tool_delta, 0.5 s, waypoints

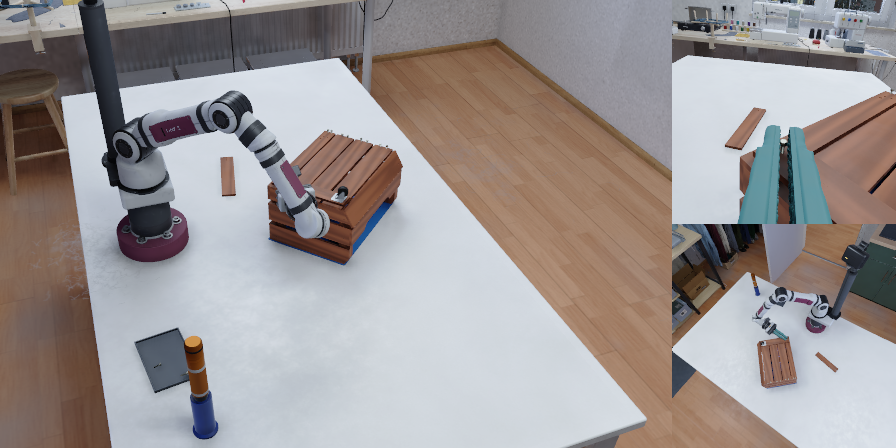R -111 959 1430, -32 15 94, 95 -1 33, 6. Camera 1144, 1 61 79, 100 -2 0

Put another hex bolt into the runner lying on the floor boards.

R497500500500500500494
